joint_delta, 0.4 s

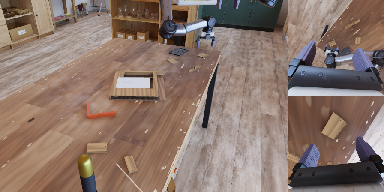R joints 46 9 -99 119 -136 98 118, 211 51 92, 0 1 -100, 13 99 1, 94. L joints 77 22 -63 112 86 -115 86, 445 57 404, 0 0 -100, 0 -100 0, 94. Torso joints 410. Base. Camera 1824 -608 650, -85 10 -51, 12 99 0

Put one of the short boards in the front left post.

R525495440474499439338500 B500500500
